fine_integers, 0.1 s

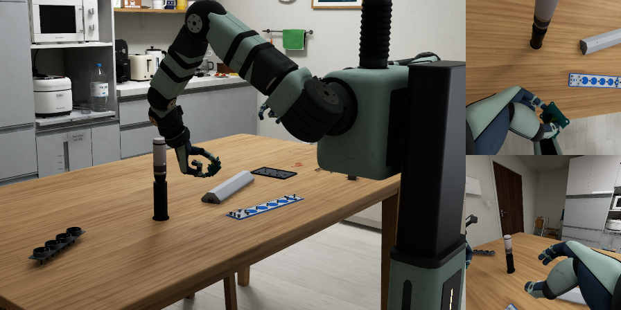R 481 -201 1035, 2 78 -63, 98 12 17, 44, tips 13 11 104, 20 67 105, 5 67 105, -8 34 56. L 447 100 944, -51 -77 -38, -38 -20 90, 17, tips 12 -19 104, 13 -59 105, 5 -38 53, -9 -36 47. Base. Camera -567 1207 1326, 63 -74 -23, -76 -65 1
48120,-20124,103538,-15433,-18910,-9148,4364,1267,1108,10428,1981,6739,10538,515,6724,10491,-833,3372,5595,44655,9999,94432,18180,-7649,-2445,1679,1236,-1883,10413,1256,-5871,10488,522,-3772,5273,-871,-3599,4682,0,0,0

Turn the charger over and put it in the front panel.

48160,-18928,103276,-14437,-18178,-10001,4369,1286,1083,10427,2000,6765,10532,513,6743,10495,-832,3372,5605,45094,7326,95367,17280,-6248,-1846,206,1350,-2864,10219,1404,-5018,10296,523,-3774,5265,-868,-3582,4697,0,-17,-1
